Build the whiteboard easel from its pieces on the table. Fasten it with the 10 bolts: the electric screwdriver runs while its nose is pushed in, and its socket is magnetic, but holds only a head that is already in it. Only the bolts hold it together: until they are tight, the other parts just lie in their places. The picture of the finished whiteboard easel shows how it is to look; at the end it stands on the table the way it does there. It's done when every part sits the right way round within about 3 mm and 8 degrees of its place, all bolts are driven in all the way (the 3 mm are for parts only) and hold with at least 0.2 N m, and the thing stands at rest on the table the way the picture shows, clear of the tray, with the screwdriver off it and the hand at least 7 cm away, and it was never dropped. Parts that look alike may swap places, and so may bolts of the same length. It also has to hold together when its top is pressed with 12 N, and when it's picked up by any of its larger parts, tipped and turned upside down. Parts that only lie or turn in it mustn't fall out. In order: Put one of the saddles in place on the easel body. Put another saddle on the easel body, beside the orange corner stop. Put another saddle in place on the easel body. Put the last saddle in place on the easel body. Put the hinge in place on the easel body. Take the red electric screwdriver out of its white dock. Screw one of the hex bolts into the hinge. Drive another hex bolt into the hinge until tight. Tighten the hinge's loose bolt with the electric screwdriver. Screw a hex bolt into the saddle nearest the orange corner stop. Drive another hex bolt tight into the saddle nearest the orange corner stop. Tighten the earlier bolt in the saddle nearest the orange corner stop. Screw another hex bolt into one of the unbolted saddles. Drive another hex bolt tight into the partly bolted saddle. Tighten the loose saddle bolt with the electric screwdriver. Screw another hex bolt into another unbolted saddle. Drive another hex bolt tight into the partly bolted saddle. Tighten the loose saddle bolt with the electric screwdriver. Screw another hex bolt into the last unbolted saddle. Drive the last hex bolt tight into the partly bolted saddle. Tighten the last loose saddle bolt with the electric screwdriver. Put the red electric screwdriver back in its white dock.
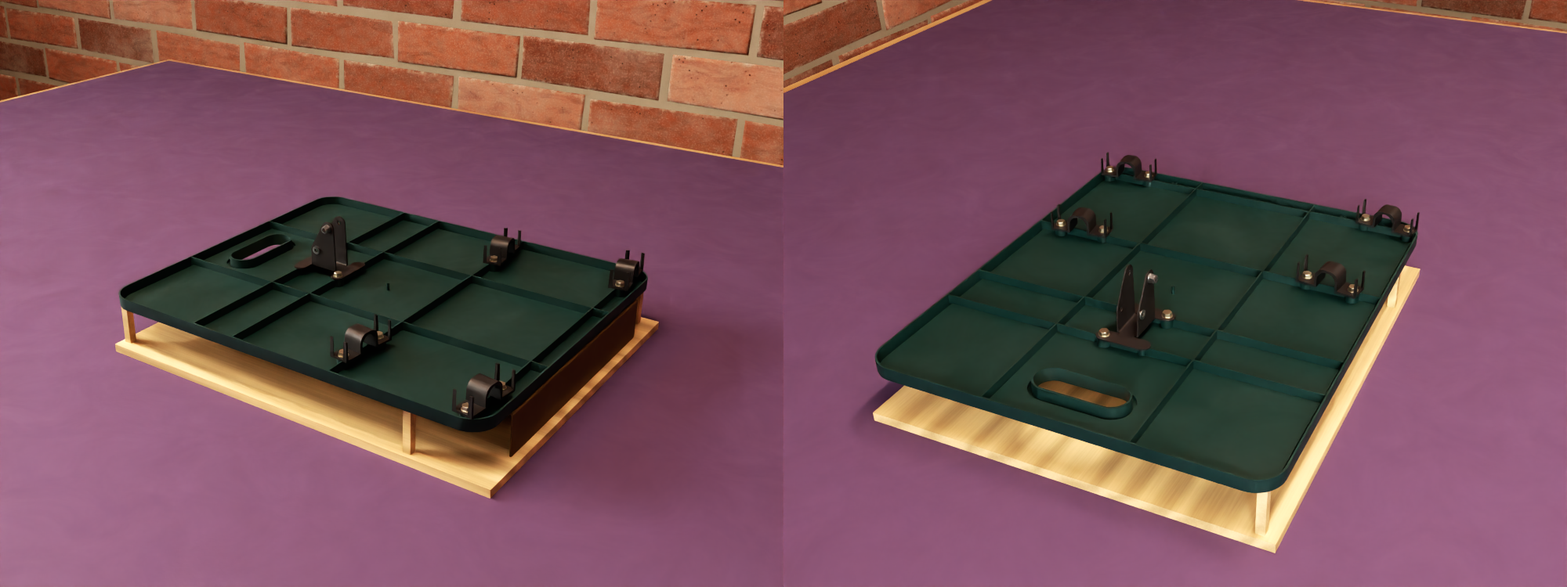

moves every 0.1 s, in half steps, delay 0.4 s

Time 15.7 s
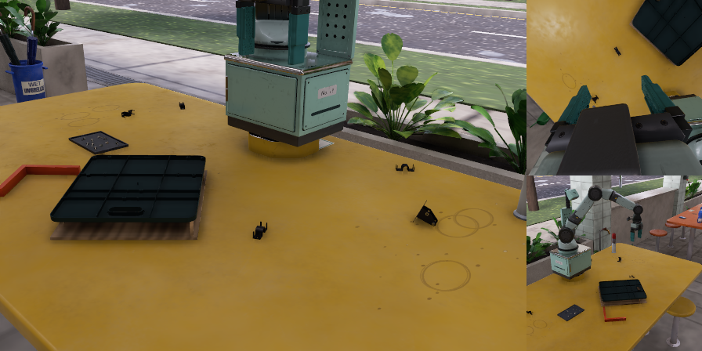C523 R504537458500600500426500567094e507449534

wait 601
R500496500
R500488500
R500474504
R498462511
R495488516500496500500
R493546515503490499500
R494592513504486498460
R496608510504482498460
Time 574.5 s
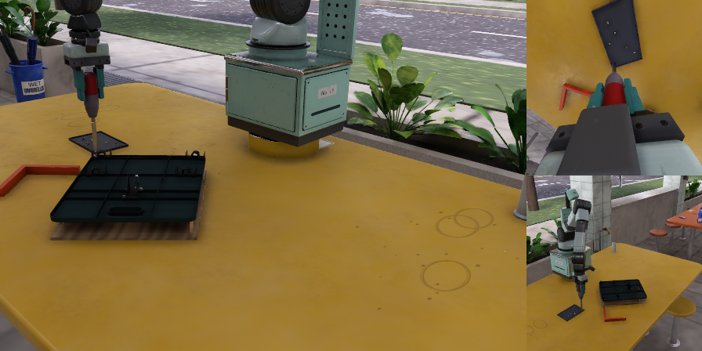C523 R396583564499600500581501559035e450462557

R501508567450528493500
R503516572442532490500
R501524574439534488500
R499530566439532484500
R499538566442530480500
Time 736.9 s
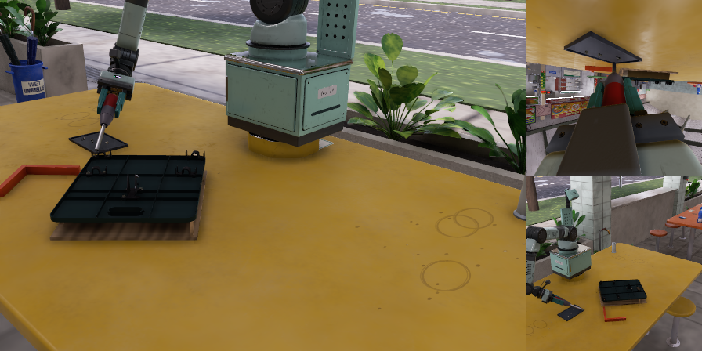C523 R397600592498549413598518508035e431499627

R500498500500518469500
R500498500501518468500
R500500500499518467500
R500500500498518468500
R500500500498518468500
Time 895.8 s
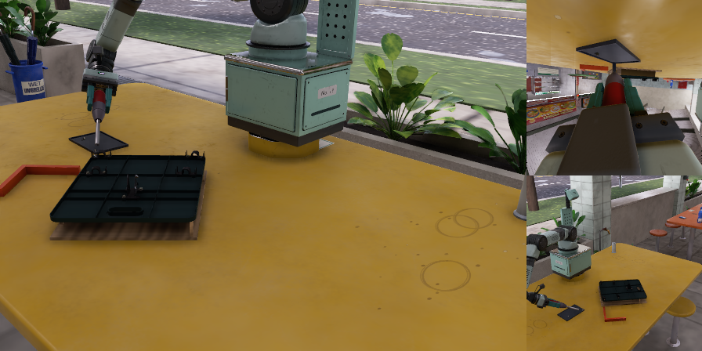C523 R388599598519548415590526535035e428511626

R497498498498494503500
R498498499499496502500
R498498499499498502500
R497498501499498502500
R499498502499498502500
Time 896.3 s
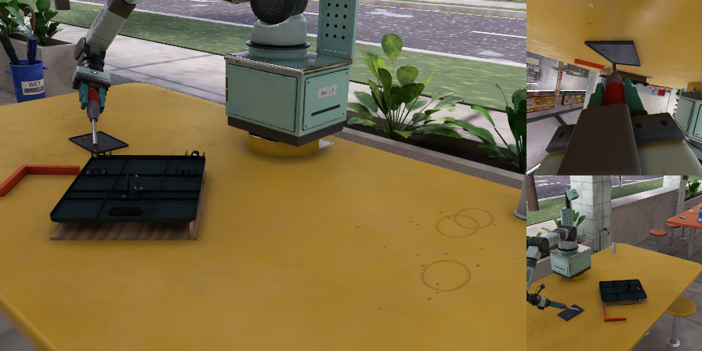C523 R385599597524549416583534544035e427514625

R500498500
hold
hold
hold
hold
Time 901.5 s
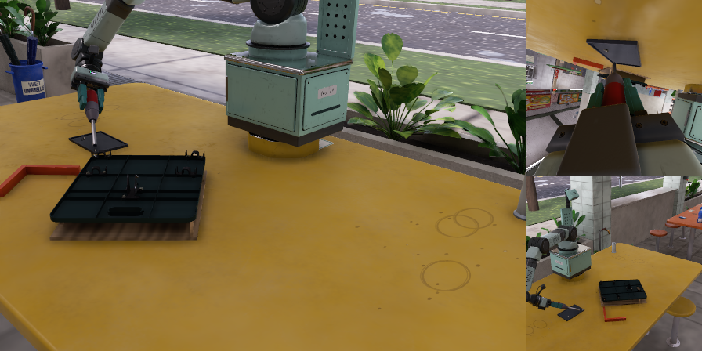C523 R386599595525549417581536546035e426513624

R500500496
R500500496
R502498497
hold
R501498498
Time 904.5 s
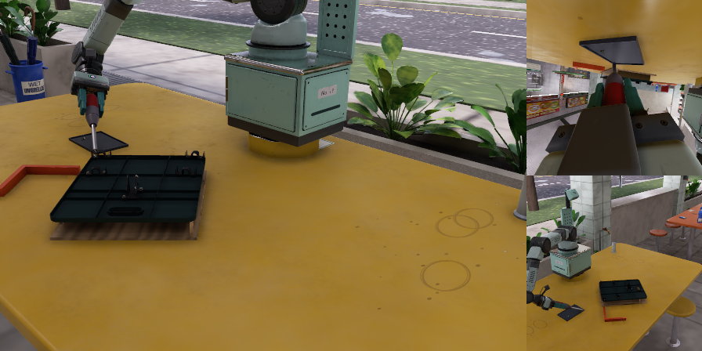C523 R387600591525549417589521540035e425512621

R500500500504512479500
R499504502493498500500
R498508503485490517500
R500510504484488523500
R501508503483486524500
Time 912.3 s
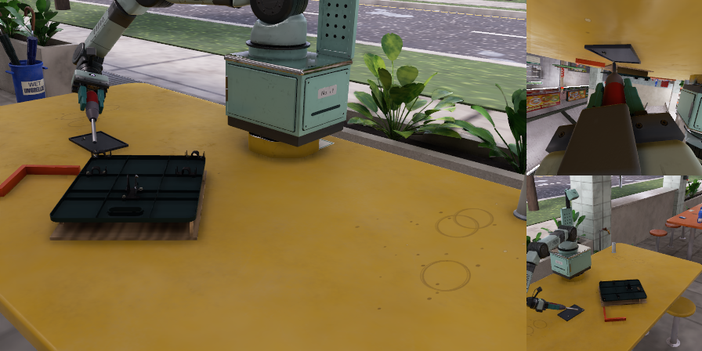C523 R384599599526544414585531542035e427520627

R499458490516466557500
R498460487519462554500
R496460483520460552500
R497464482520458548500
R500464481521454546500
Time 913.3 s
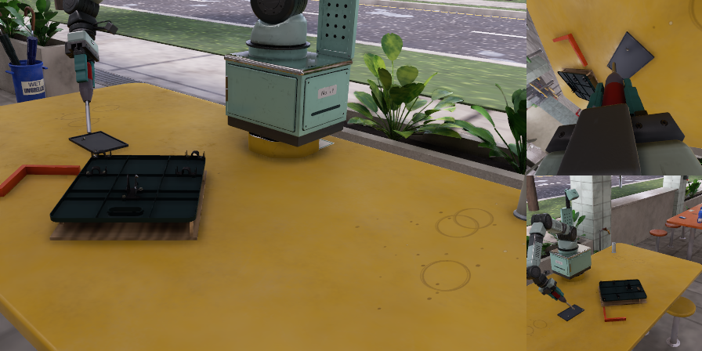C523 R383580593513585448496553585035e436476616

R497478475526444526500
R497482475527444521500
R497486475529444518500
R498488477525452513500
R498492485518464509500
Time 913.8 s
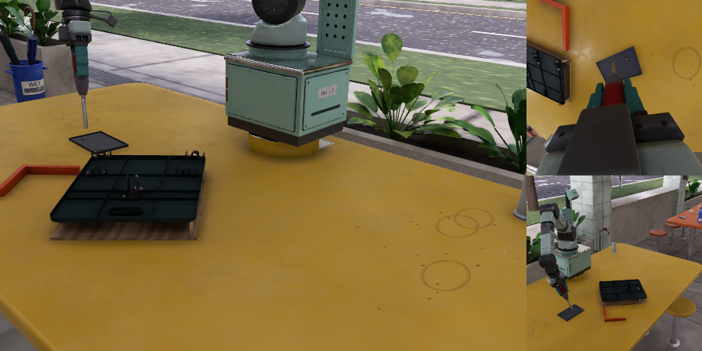C523 R383574586505597475441523578035e442464603

R495494492513474506500
R493494500511482502500
R491496504506490501500
R491502504
R495506504
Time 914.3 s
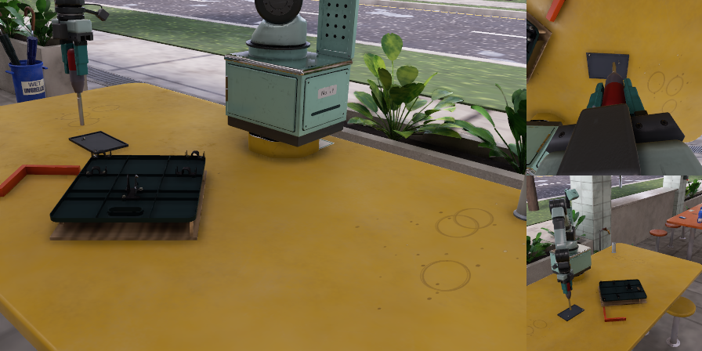C523 R382572581500600496414502551035e444460591

R498506503
R501504503
R500504500
R500502500
hold
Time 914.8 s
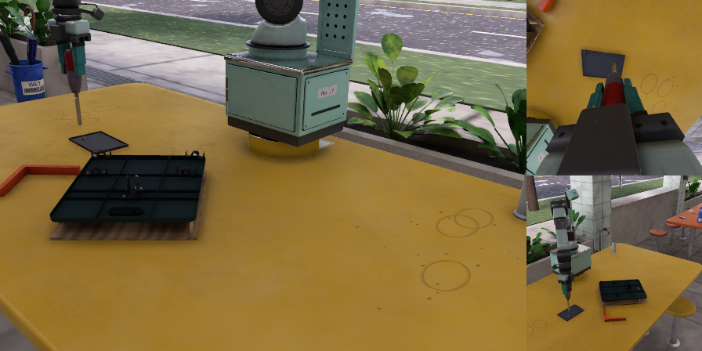C523 R381572582499600499412500547035e443461591

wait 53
R500500500
R502508504
R504520505
R506528509
R505530510
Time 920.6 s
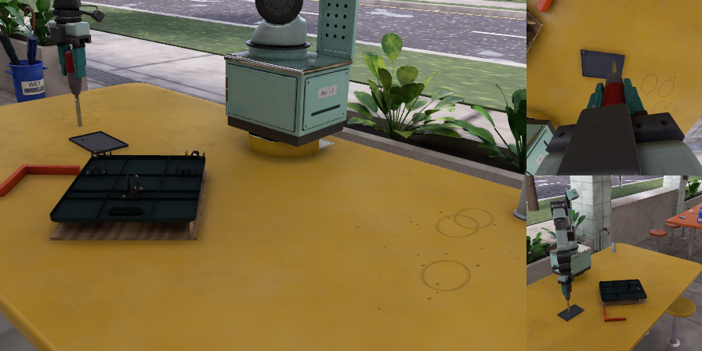C523 R381573582499600499412500547035e442462591

R503522507
R502518504
R502510501
R500506500
R500504500
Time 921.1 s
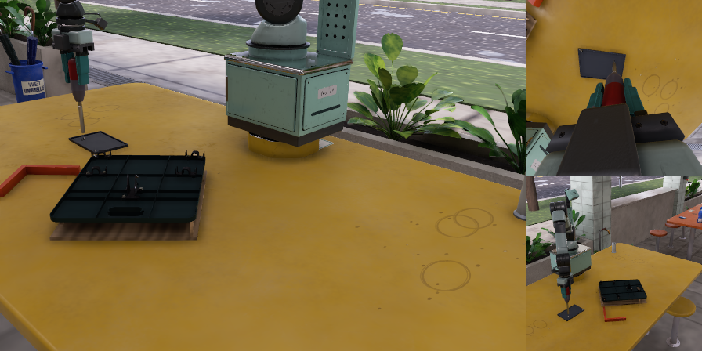C523 R382580584499600499412500547035e440465592

R500502500500502500500
R501500503500514500500
R501500506500528500500
R505500508500540500500
R506500509500550500500
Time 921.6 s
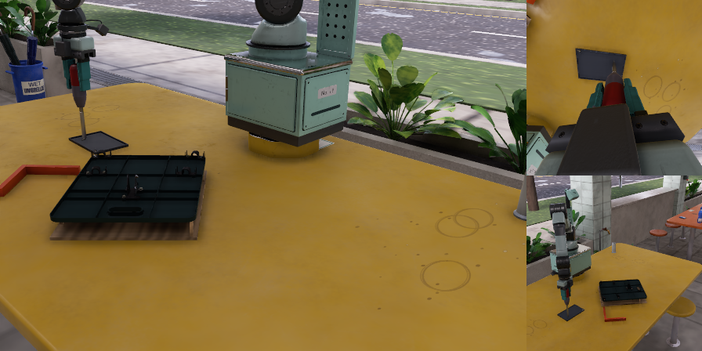C523 R382583584499600499412500547035e439466592

R505500510500558500500
R504500512500564500500
R505500510501570498500
R506500513501576498500
R506500513500578500500
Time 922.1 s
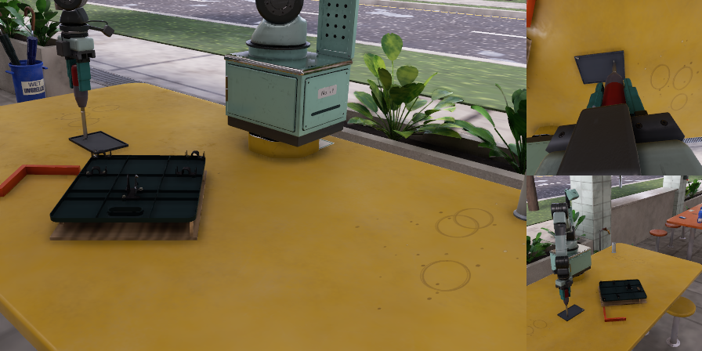C523 R383583586498600499432500574035e440465589

R507500516500580500500
R508502514500584500500
R508502514500584500500
R508502514501586498500
R507502516501584498500
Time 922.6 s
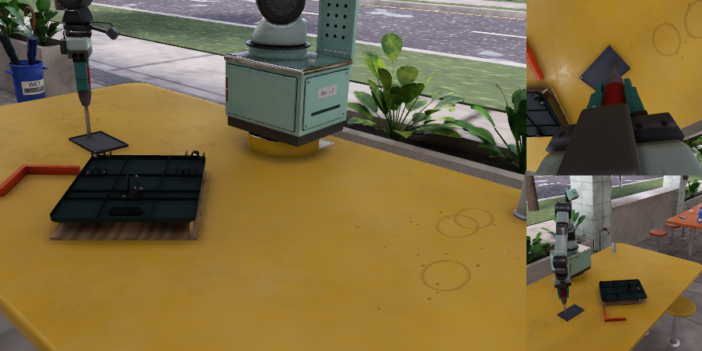C523 R384583589498600500496500600035e440464583

R507502516500580500500
R507500516500578500500
R508500514501574498500
R506500513501566498500
R504500512500560500500
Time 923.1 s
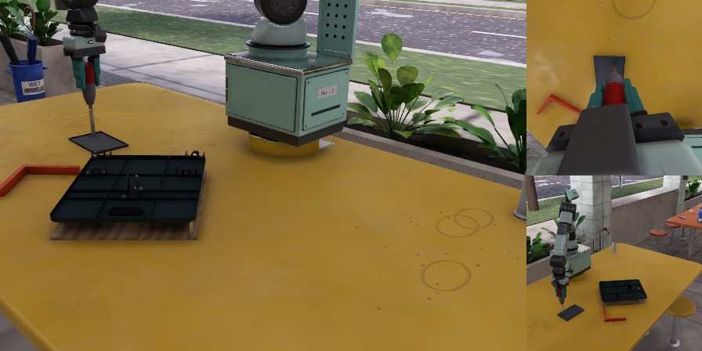C523 R386583593499600501568500574035e441465577

R504500509500554500500
R502500508502544501500
R501500506502532501500
R501498503500520500500
R500494500
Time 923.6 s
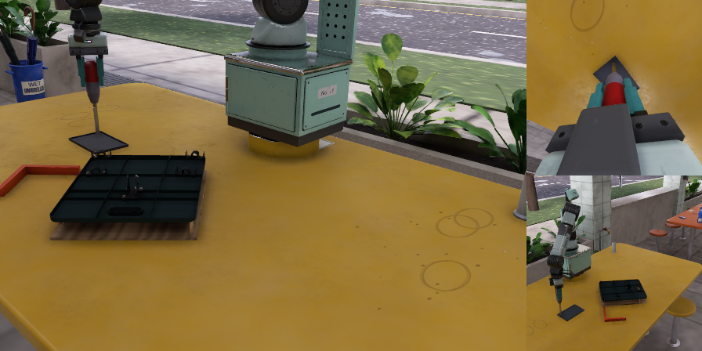C523 R387583597500600501598500518035e440467572

R498490499501496498500
R495486497502488497500
R488488493503474492500
R483492489502458485500
R479498485503446480500
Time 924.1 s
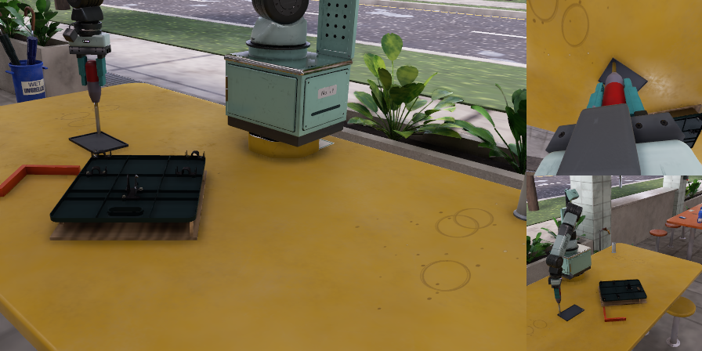C523 R388582598500600501600500498035e440467570

R476500483505440477500
R477502481505438477500
R479504477505436477500
R482506475506436475500
R485506472504436474500
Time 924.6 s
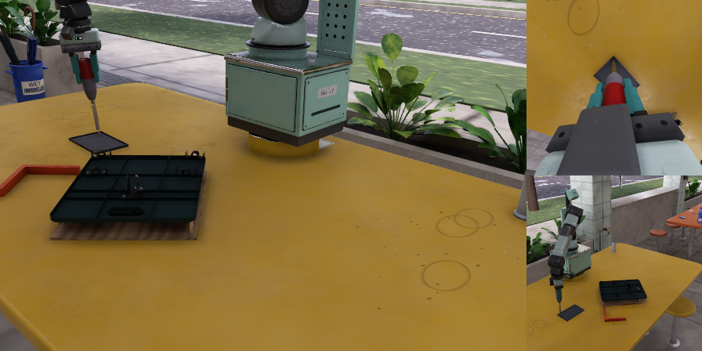C523 R384580595511599506594487533035e436473569

R487506471504436474500
R489508468505438473500
R490510466506438471500
R493512465506440471500
R496514465506438471500
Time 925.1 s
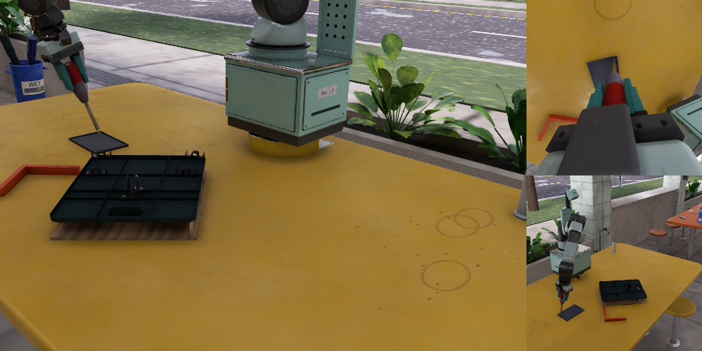C523 R379582589526594522554467577035e431484564

R499516464507440469500
R503516464509442470500
R508516465510442469500
R511516467511442467500
R513518468512440465500
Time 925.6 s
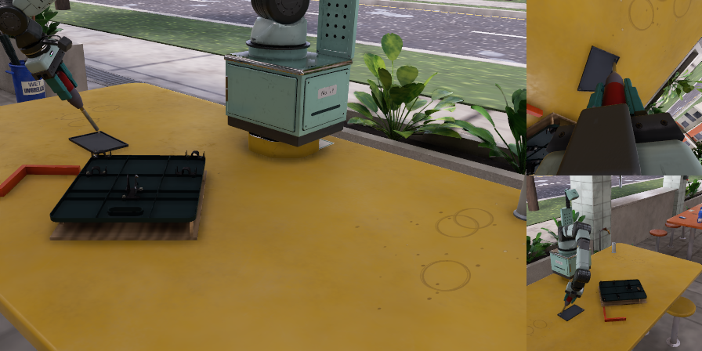C523 R377585579531584544493456589035e429496556

R516520470514440466500
R519522469516444467500
R522522471516448467500
R524520477516452470500
R523518481516460474500
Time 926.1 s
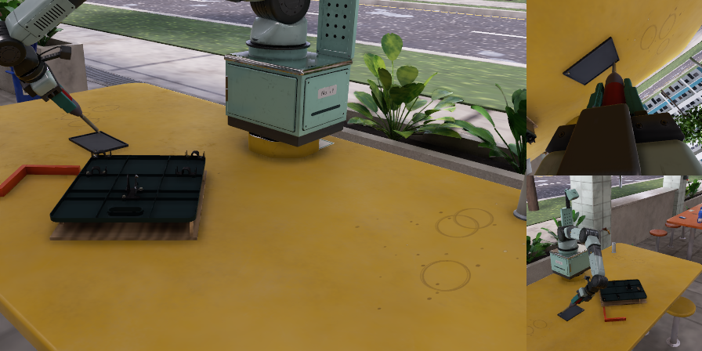C523 R379590570524570568435460564035e432505544

R517514487512472481500
R511508490508482486500
R507506493508488491500
R506506494506490494500
R505504496503492495500
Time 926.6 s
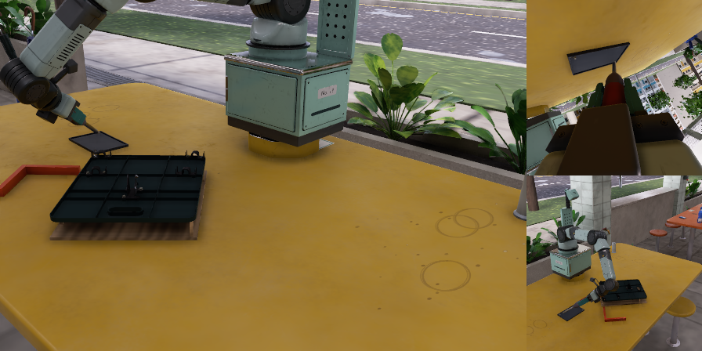C523 R385596564507554584406476524035e439509533

R504502498502496497500
R501502498
R501502498503498499500
R500502500
hold
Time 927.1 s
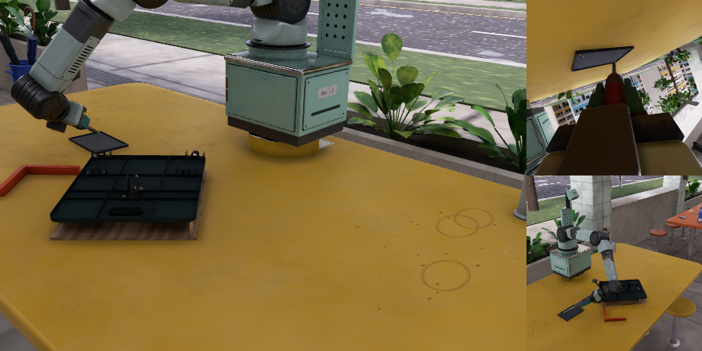C523 R387598563502550587402482513035e440511531

hold
hold
hold
hold
R501498498500500500500
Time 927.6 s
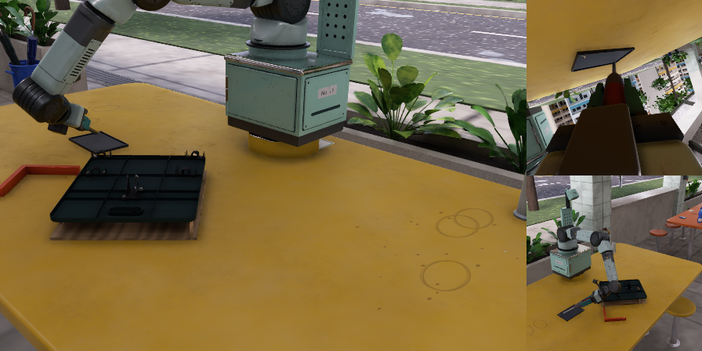C523 R387599562501549587402482511035e441512530

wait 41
R499500502
R498500503
R499500506
R501500510
R501502514
R499504516
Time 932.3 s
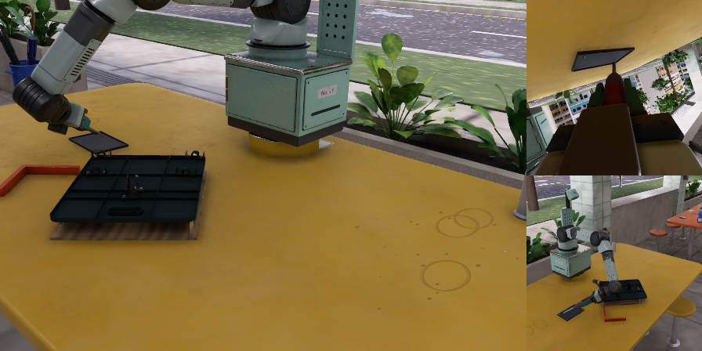C523 R387599563501549587402482511035e440512530

R499504513
R500504512
R502502508
R501500506
R501498503
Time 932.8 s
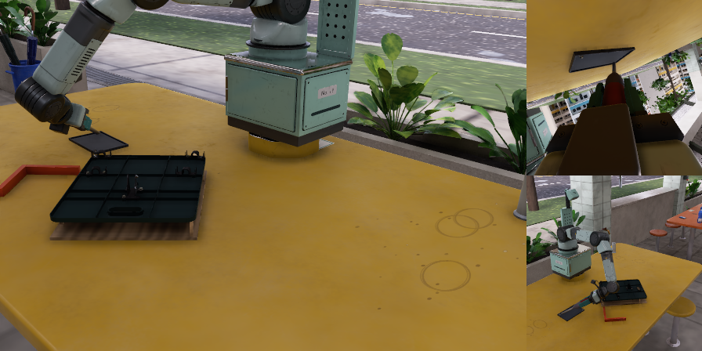C523 R387600566501549587402482511035e440511531

R500498504
R500498504
R500498504
R501498503
R501500503
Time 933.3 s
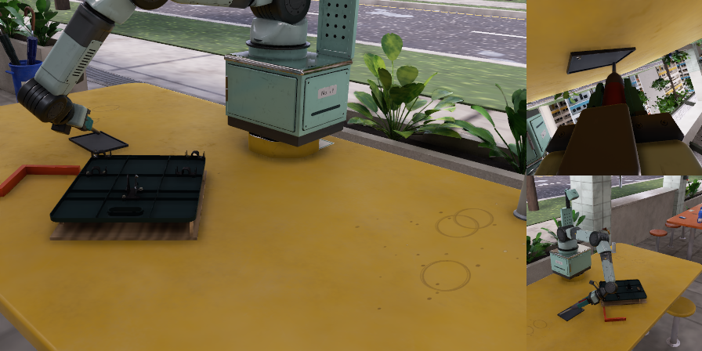C523 R387600568501549587402482511035e439511532

R501500503499498497500
R502498501499492486500
R500498500500486474500
R500500500501482468500
R500500500501482468500
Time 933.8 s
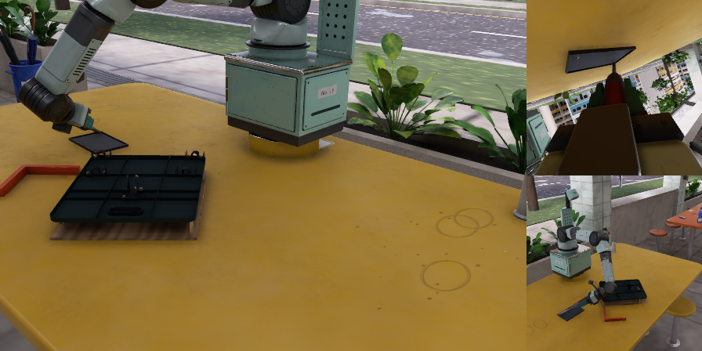C523 R387600569501549587402482511035e439511532

R500498500499482467500
R500498500499482467500
R500498500499482467500
R500500500500484474500
R500498500501498498500
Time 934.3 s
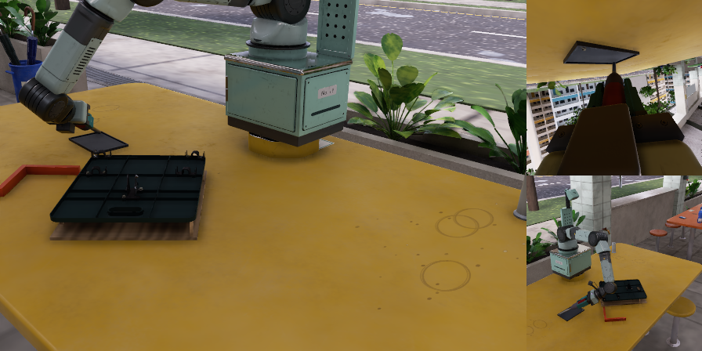C523 R387600569502549587400507498035e438510534

R500500500502512520500
R500500500502518532500
R500498500501518533500
R500498500501518533500
R500498500501518533500
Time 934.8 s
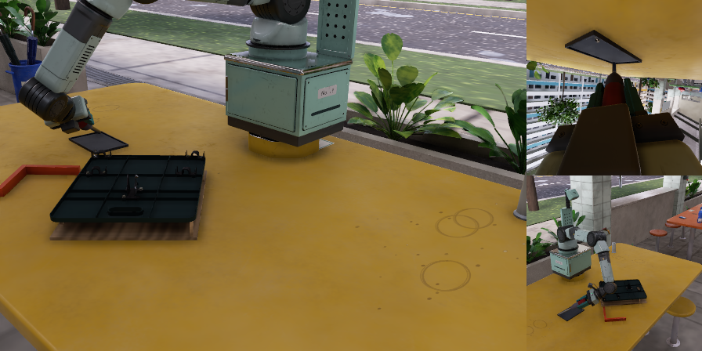C523 R388600569502549587403523489035e437510535

R501500498502518532500
R500500500502518532500
R500498500502518532500
R500498500501518533500
R500498500501518533500
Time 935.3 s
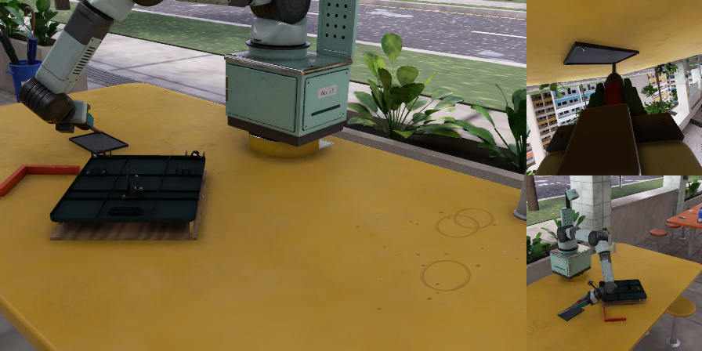C523 R387600569501549587400493506035e439510532

R500498500502518532500
R500498500502518532500
R501500498501518533500
R500500500501518533500
R500500500501514524500
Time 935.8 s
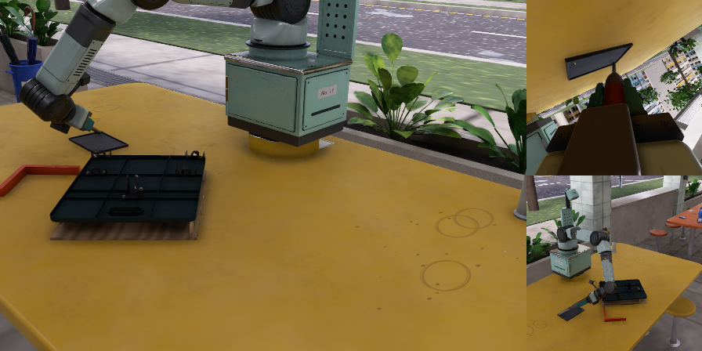C523 R387600569501549587410463522035e441511530

R499502497504502505500
R500506496508492484500
R500508496510486473500
R499508497510486473500
R498508496510486473500
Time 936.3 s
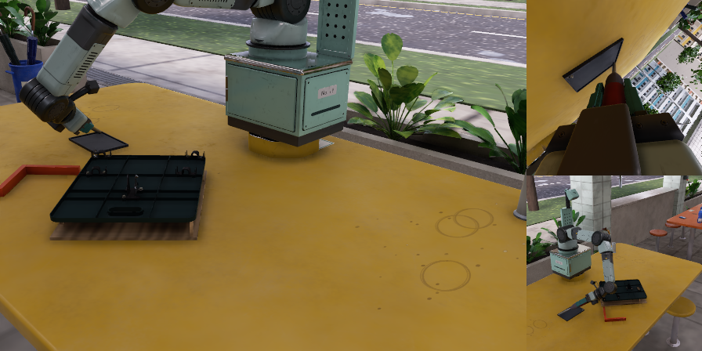C523 R387600569501549587426441534035e442513528

R499508497508488472500
R500506500505488473500
R500500500501488475500
R499498497499492486500
R500496493
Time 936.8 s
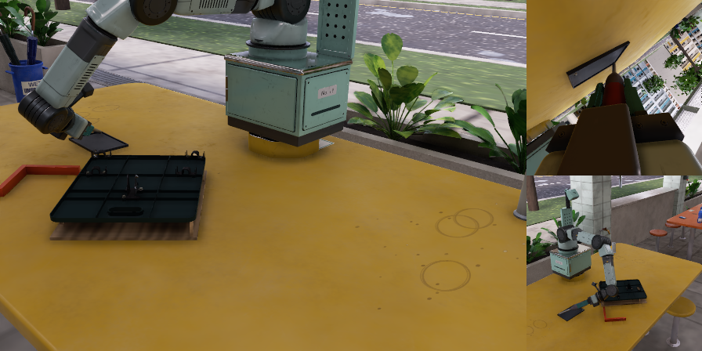C523 R387603567501541591411459520035e441520529

R500494488
R499492486
R499492483500500500500
R499490483498500499500
R499490483496500500500
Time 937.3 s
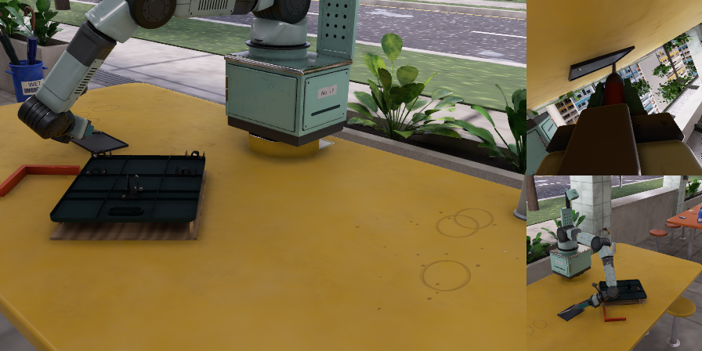C523 R387603567501540592405472513035e441520529

R499492486
R501496487497500501500
R501498491
hold
hold
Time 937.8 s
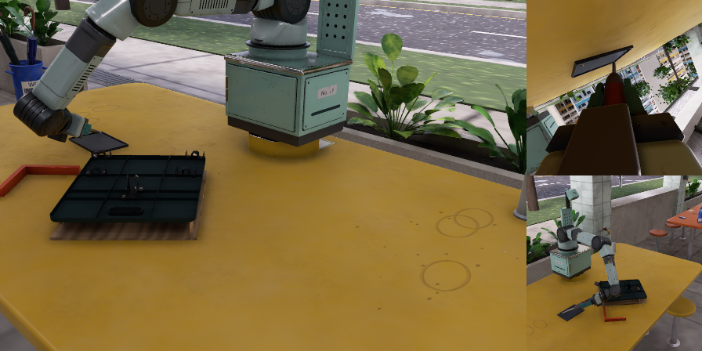C523 R387601563501542591405472514035e441519528

R500500500
hold
Re504506493
hold
hold
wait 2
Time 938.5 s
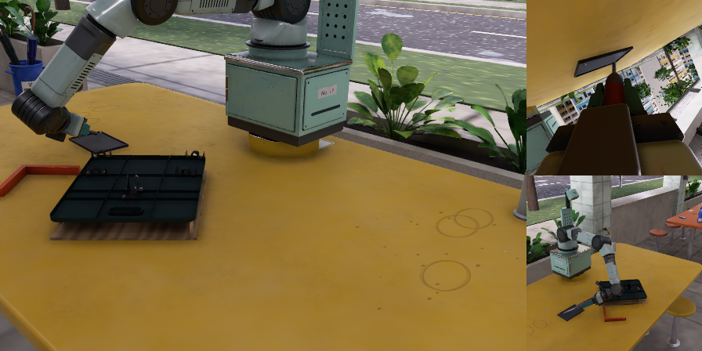C523 R387601561501543590405472514035e442519528

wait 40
R501494498
R499486497498500499500
R500474500491502499500
R499464509481502500500
R500450523467502501500
R499434539452502501500
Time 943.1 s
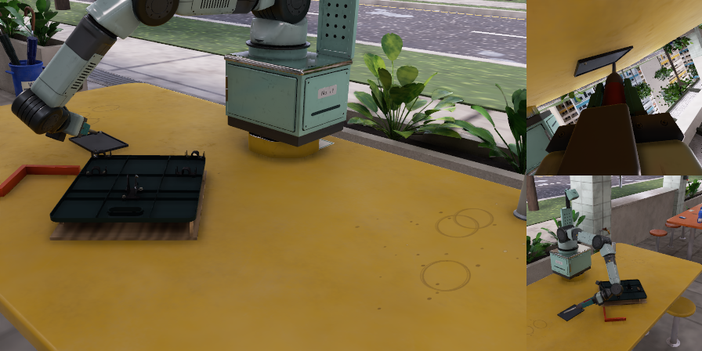C523 R387600560501544590405473514035e442518527

R500430554443502500500
R498432560439502500500
R500440568438502502500
R501448574436504501500
R504460573441504501500
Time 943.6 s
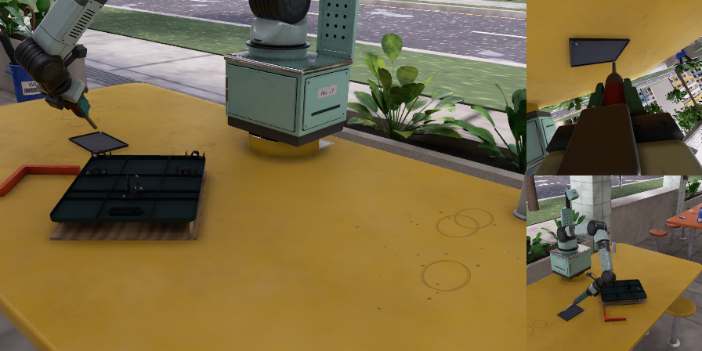C523 R387586568502573569405479525035e442485540

R500464575446502504500
R502476562457500504500
R500486549467502503500
R500492535477502502500
R499492528486500501500
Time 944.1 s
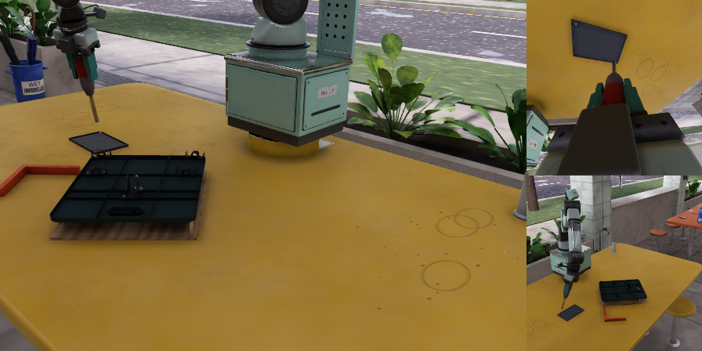C523 R388573587501598519406494534035e446459579

R500496519
R500504512498500499500
R499506506498500499500
R498506503
hold
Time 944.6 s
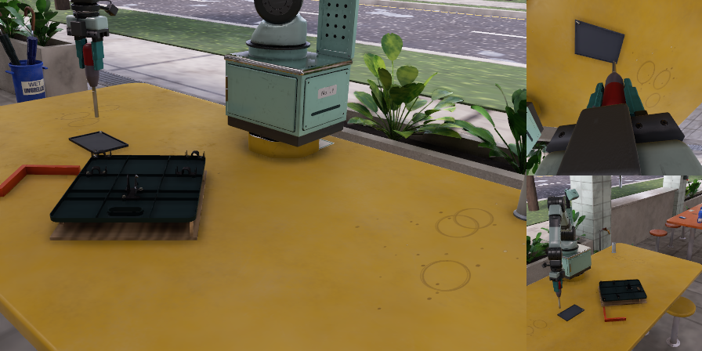C523 R388571597499600500406499535035e448457596

R500504500
R500502500
hold
hold
hold
